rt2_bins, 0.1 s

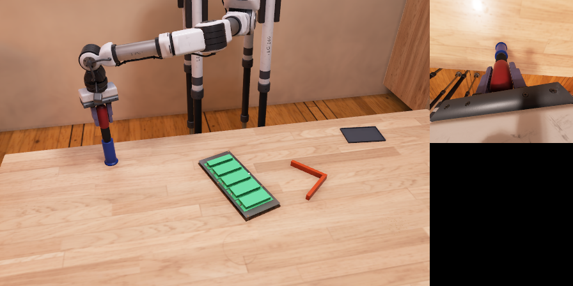R 538 -540 177, -1 0 -100, 30 -95 0, 35. Base. Camera 1693 -405 894, -79 17 -59, 20 98 0

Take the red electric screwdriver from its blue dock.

0 128 128 132 128 128 128 255 128 128 128
